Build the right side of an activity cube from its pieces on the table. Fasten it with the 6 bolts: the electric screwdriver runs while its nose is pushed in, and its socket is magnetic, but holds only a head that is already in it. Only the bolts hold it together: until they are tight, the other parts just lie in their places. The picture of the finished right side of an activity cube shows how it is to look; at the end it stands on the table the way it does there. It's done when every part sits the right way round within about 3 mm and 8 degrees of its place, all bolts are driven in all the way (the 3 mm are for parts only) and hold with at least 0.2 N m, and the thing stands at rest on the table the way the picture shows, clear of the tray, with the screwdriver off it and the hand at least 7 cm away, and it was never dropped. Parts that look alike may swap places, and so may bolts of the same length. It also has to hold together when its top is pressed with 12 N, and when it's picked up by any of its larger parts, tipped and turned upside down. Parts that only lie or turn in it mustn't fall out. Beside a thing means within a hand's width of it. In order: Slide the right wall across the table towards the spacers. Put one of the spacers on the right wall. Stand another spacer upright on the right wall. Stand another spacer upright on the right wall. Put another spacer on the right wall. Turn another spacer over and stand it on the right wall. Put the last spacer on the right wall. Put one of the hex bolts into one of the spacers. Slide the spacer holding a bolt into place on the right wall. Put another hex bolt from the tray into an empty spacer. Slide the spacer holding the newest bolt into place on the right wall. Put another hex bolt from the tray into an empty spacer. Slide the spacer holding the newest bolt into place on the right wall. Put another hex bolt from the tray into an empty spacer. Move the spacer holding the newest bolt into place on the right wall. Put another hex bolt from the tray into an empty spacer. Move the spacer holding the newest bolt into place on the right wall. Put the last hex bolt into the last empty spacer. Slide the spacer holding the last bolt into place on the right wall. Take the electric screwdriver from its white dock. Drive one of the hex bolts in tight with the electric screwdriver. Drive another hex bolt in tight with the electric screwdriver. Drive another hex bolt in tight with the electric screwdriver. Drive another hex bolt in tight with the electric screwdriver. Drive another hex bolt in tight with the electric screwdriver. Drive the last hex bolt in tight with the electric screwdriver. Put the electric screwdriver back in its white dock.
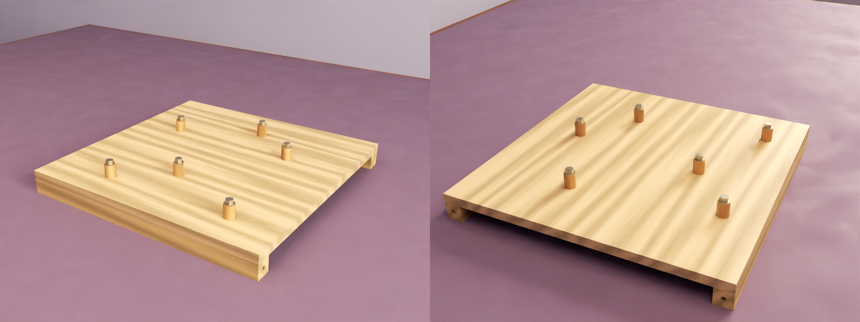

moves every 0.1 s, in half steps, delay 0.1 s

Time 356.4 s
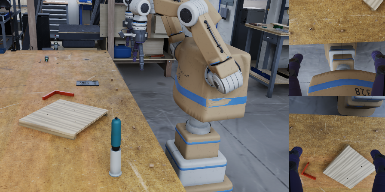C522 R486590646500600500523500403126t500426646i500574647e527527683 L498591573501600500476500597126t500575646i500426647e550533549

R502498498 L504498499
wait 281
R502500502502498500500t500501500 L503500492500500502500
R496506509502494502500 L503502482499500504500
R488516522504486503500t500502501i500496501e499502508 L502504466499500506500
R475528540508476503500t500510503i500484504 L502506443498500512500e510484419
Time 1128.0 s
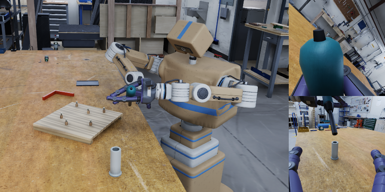C522 R494631549479500402402501521126t500425646i500574647e468599654 L479600507400502504501416554000t500478644i500471657e602606525

R500496503 L477516559538530495500i500555482
L479516553531526494500
L485510540522518495500i500555483
L492502525511510496500
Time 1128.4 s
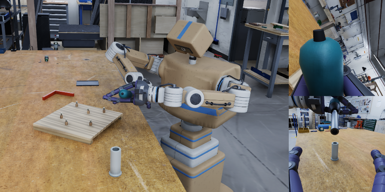C522 R494631549479500402402500521126t500425646i500574647e468599654 L475604517403501523506406533000t500478644i500471657e596610526

L500500513
Li500555483
L502496504
hold
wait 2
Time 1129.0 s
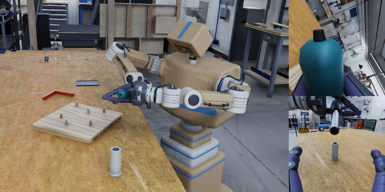C522 R494631549479500402402500521126t500425646i500574647e468599654 L474604518403502524506405531000t500478643i500470657e596611526

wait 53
R499498502 L500496503498500499500
R493502499500498500500 L496494502494498501500
R482508493503496500500 L489490501486496501500
R466516485506496499500 L477488502472492503500
R451524478507494498500 L467486502459488505500
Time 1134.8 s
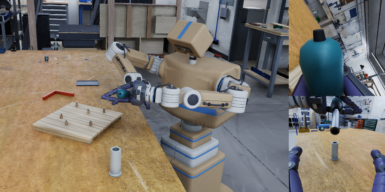C522 R492633548481501402402500519126t500425646i500574647e467600655 L473604518403502522507408538000t500478643i500470657e593609527

R441528471508494499500 L461488507452486507500
R437528469508492499500 L459490512448486506500
R436532468508492499500 L455496517445484504500
R435534469508492499500 L452502523446484502500
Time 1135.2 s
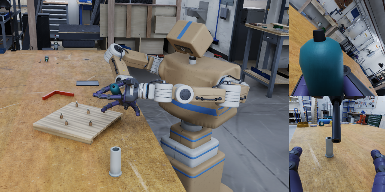C522 R480639541486507401401500514126t500425646i500574647e465604656 L464602518401503512506427568000t500478643i500470657e586605531

R435534469508492499500 L449510530448486501500
R433534468510492498500 L446514533446484499500i500554484
R436532468510492498500 L442520538444484498500
R437530469510494500500 L441526540447486498500
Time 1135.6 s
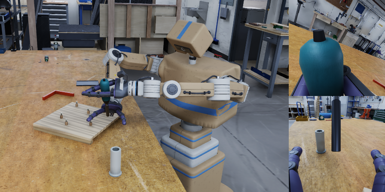C522 R466647534492514401400501508126t500425646i500574647e465611653 L452605524400504500499459591000t500478643i500470657e576603538

R439530470510494500500 L440534538450486495500
R446528474508494499500 L445536532455486494500
R463518482 L462526523468490494500
R479508491503498500500 L478516518480494496500
